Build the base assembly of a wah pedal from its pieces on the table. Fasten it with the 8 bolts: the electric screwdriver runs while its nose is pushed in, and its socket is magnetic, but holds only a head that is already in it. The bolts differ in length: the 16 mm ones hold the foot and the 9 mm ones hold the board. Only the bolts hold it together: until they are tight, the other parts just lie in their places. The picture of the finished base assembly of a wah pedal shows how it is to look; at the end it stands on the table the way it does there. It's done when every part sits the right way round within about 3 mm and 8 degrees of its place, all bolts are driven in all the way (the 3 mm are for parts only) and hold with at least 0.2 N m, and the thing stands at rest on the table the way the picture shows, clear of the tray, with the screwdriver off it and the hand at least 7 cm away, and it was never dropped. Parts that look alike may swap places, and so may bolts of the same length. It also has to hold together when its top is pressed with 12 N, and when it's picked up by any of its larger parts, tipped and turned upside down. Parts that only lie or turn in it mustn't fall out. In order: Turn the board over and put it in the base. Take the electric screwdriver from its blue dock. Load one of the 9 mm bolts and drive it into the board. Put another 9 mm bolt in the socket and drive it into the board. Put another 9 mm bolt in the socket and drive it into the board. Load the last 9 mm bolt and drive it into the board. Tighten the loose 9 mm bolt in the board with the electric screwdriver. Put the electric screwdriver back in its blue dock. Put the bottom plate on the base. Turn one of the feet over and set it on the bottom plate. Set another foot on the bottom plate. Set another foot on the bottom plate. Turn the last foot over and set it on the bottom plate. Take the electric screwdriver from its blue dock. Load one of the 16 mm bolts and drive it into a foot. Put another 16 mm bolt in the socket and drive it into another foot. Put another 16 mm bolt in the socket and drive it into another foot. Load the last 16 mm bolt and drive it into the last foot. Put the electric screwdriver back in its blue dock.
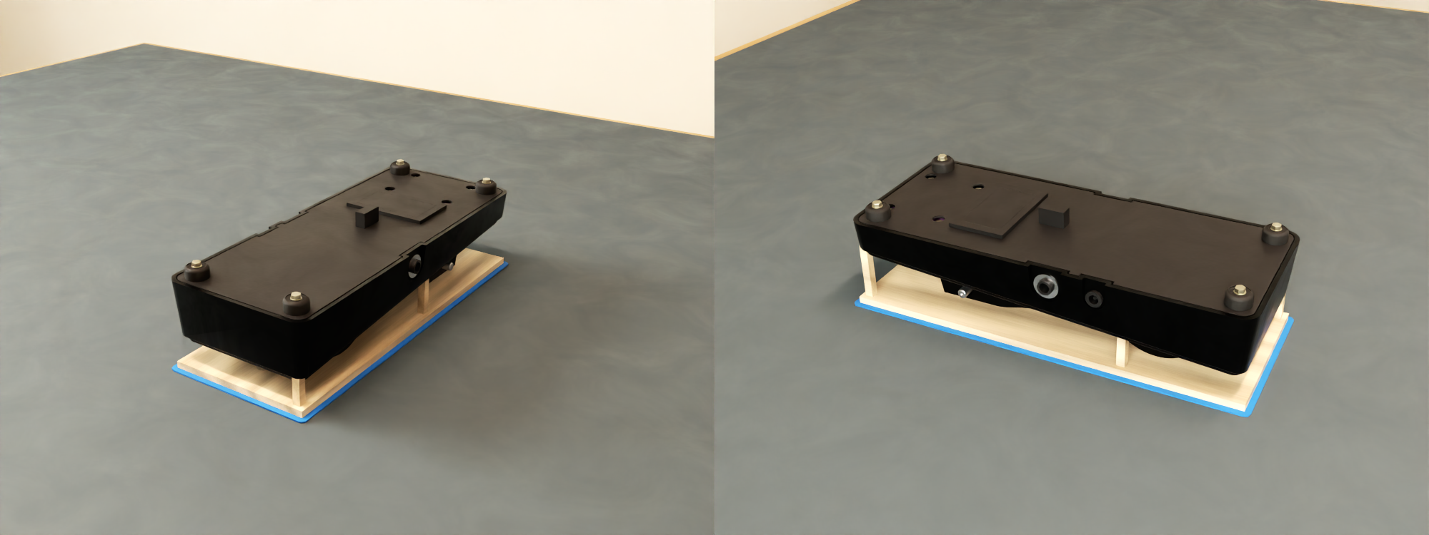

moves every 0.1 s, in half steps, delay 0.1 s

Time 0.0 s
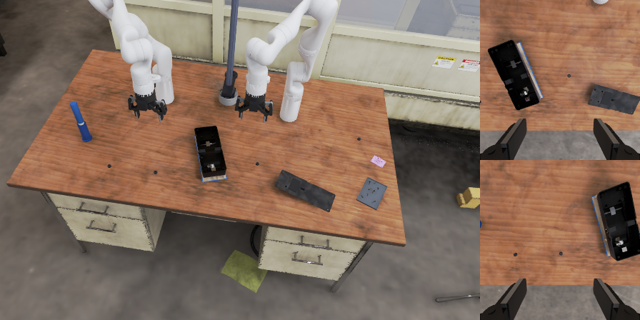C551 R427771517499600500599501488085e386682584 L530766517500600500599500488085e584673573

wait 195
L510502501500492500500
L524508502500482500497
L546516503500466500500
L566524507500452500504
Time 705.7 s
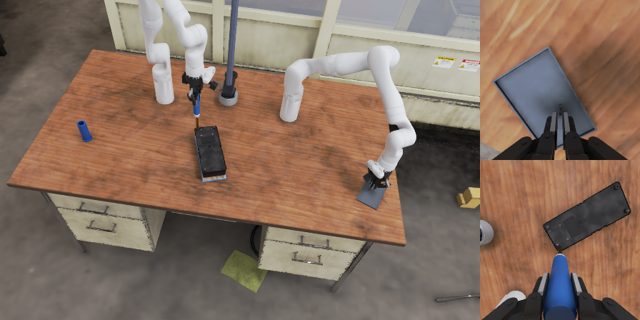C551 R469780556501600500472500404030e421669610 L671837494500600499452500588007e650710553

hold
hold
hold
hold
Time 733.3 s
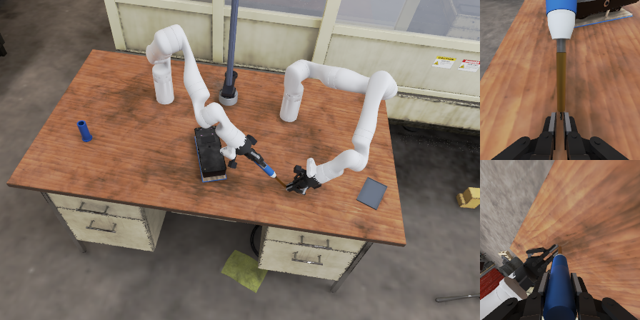C551 R541801489565575492450551571030e449703551 L576836485435575508512500599010e654732539

hold
R500496500
hold
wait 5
R494492502 L504496500
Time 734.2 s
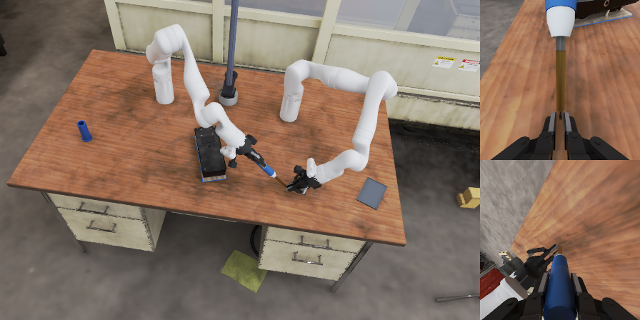C551 R541801489565575492451551570030e449703552 L576836485435575508511500599010e654732539

R482480503500500502500 L512486499
R464462505501500508500 L518478497
R445446514503500520500 L518478497
R434440523504500530500 L512486499
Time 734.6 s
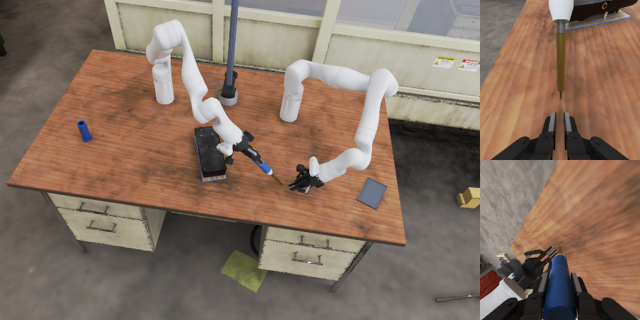C551 R534794491560580492447547571030e448697557 L579832485435575508511500599010e655730541

R432438529505500538500
R430442527505500542500
R430444527505498542500 L500500500
R432444527505500542500
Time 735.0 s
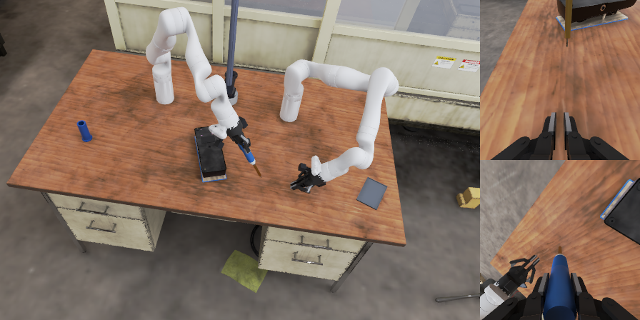C551 R521783496539592495438530572030e452692565 L580831485435575508511500599010e655730541

R432450525505500542500
R436454523505500540500
R442472520505500536500
R453490515504500528500
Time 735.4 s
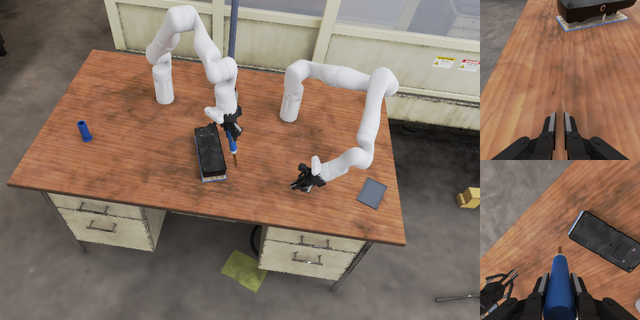C551 R506772501508600498432507573030e459692569 L580831485435575508511500599010e655730541

R471508510503500518500
R488518505
R498516502
hold
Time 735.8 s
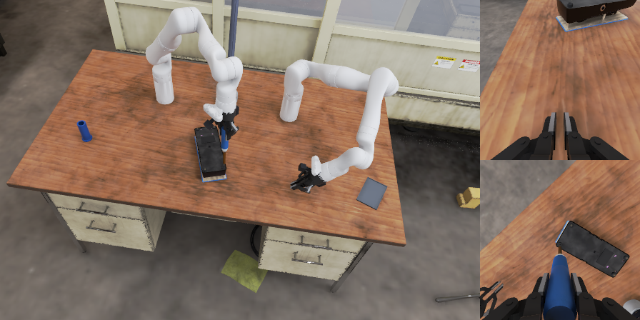C551 R502775502500600499432501573030e461693569 L580831485435575508511500599010e655730541

hold
R500498500
hold
R500498500500500502500
hold
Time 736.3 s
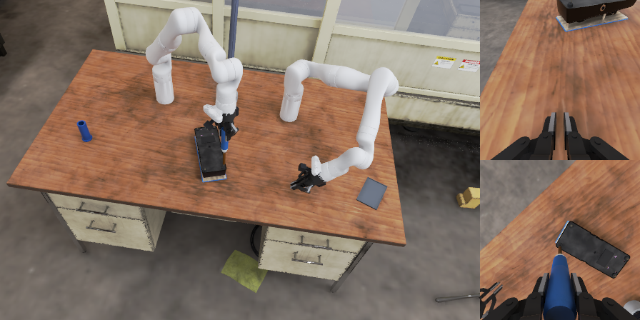C551 R502774502500600499432500573030e461694569 L580831485435575508511500599010e655730541

hold
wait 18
R498500498
R496502498500500498500
R496504498
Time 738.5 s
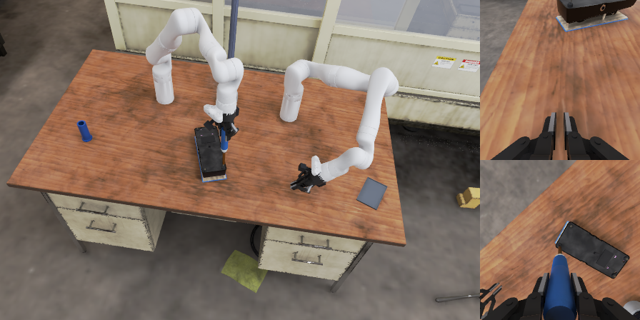C551 R502775502499600499432500573030e461694569 L580831485435575508511500599010e655730541

hold
R500500500
R500502500
R500504500
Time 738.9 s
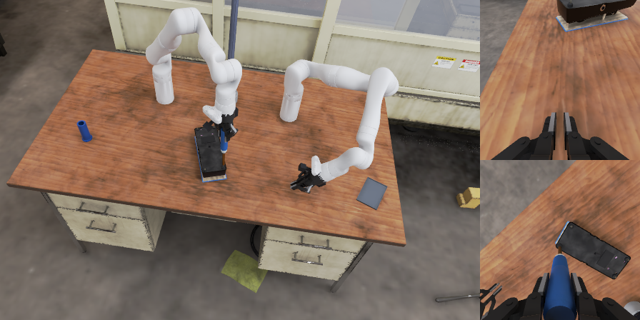C551 R502776502500600499432501573030e461694569 L580831485435575508511500599010e655730541

hold
R500504500
hold
R500502500
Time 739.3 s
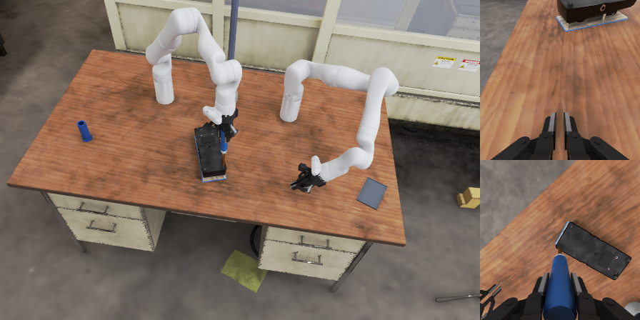C551 R502777502500600499432501573030e461694569 L580831485435575508511500599010e655730541

R500502500
R500502500
R500502500
R498502498
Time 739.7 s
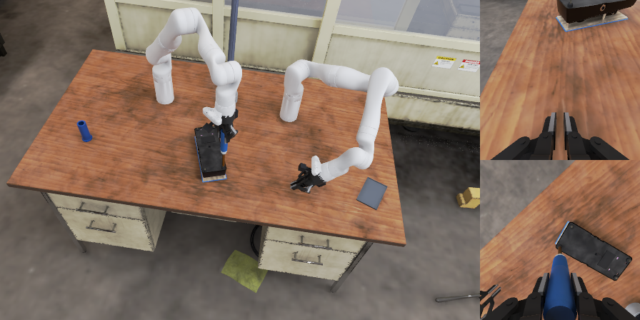C551 R502777502500600499432501573030e461694569 L580831485435575508511500599010e655730541

R498504498
hold
R502502502
R502504504
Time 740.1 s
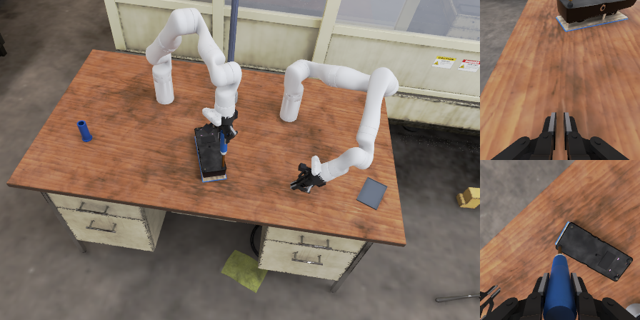C551 R501778501500600499432501573030e461694569 L580831485435575508511500599010e655730541

hold
R500502502
R500502498
R502502498
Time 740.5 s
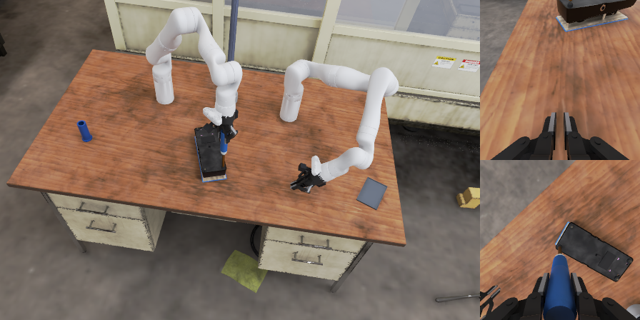C551 R502778502500600498432501573030e461693569 L580831485435575508511500599010e655730541

R502500498
hold
R500498500
R498498500
